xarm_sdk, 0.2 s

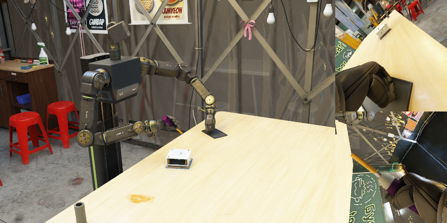R 524 -90 189, 95 6 -29, 17 70 69, 0, tips 11 41 100, 17 39 104, 3 37 102, -10 38 102, -23 39 91. L 475 323 1, 0 0 -100, -37 93 0, 0, tips 15 -31 89, 15 -49 90, 6 -37 60, -9 -34 54, -18 -33 49. Base. Camera 1445 -1531 837, -54 78 -31, 83 55 -5
right.set_servo_cartesian([524.0, -89.7, 188.9, 112.8, 41.4, 109.3])
right.set_gripper_position(0)
right.move_thumb(11.4, 40.7, 100.2)
right.move_index(17.4, 38.5, 103.7)
right.move_middle(2.8, 37.2, 101.7)
right.move_ring(-10.5, 37.9, 102.1)
right.move_little(-23.0, 39.0, 90.9)
left.set_servo_cartesian([475.2, 323.0, 1.2, 180.0, 0.0, -158.2])
left.set_gripper_position(0)
left.move_thumb(14.8, -30.9, 89.1)
left.move_index(15.4, -49.1, 90.3)
left.move_middle(5.5, -36.7, 60.2)
left.move_ring(-8.6, -34.3, 53.9)
left.move_little(-17.9, -33.2, 48.9)
base.move(0.0, 0.0, 0.0)

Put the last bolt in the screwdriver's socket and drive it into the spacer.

right.set_servo_cartesian([523.8, -89.5, 189.5, 113.1, 41.3, 109.5])
right.set_gripper_position(5)
right.move_thumb(20.3, 66.9, 83.4)
right.move_index(15.6, 18.3, 91.6)
right.move_middle(4.0, 33.2, 99.4)
right.move_ring(-10.5, 37.8, 102.1)
right.move_little(-23.2, 37.0, 90.6)
left.set_servo_cartesian([474.9, 323.3, 0.5, 179.9, 0.0, -158.2])
left.move_thumb(14.8, -32.2, 88.4)
left.move_index(15.0, -47.5, 89.6)
left.move_middle(5.5, -36.7, 57.2)
left.move_ring(-8.6, -34.3, 51.9)
left.move_little(-16.9, -33.2, 46.9)
